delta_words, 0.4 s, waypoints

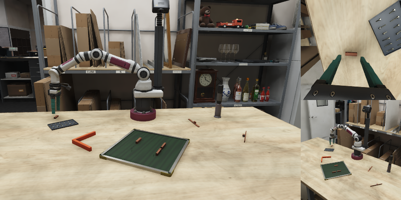R -598 402 1236, -8 100 0, 3 0 -100, 62. Camera 1212, 0 25 97, 100 -2 0

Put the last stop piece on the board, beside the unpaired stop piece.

R left 2 down 34 near 1 ccw 2 tipright 5
